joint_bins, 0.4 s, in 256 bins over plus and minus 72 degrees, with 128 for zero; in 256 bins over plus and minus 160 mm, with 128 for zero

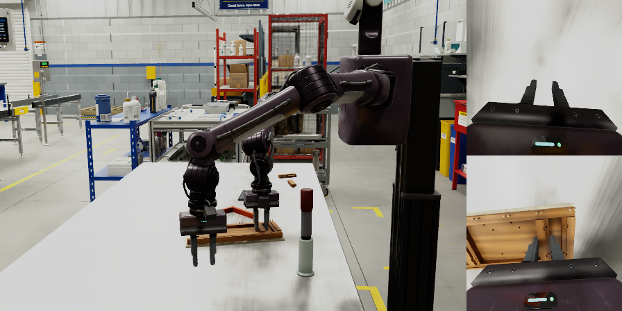R joints 73 6 -106 84 -71 -15 63, 393 38 789, 0 1 -100, -97 -26 0, 21. L joints 98 54 -131 66 -59 18 -150, 520 483 855, 0 0 -100, 97 26 0, 31. Torso joints 758. Base. Camera 344 1623 1336, 9 -98 -19, -100 -9 -1

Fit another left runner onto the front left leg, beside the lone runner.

128 128 128 128 128 128 128 72 128 128 128 128 128 128 128 72 128 128 128 128
